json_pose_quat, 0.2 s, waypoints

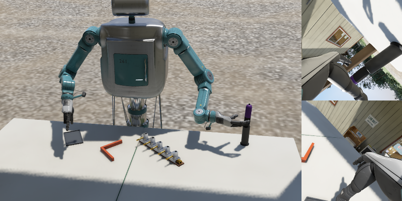R 451 -275 903, 21 4 -98, 96 16 21, 72, tips 15 -13 123, 16 106 124, 7 43 74. L 296 629 916, -44 90 0, -89 -44 -11, 96, tips 16 12 123, 21 -106 124, 4 -106 125. Base. Camera 2022 437 1841, -89 -15 -43, -16 99 -2
{"right": {"position": [0.451, -0.275, 0.903], "rotation": [0.067, 0.641, 0.760, 0.083], "gripper": 0.072, "thumb": [0.015, -0.013, 0.123], "index": [0.016, 0.106, 0.124], "middle": [0.007, 0.043, 0.074]}, "left": {"position": [0.296, 0.629, 0.916], "rotation": [0.408, -0.620, 0.339, 0.579], "gripper": 0.096, "thumb": [0.016, 0.012, 0.123], "index": [0.021, -0.106, 0.124], "middle": [0.004, -0.106, 0.125]}, "base": [0.000, 0.000, 0.000]}

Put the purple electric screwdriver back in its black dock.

{"done": true}
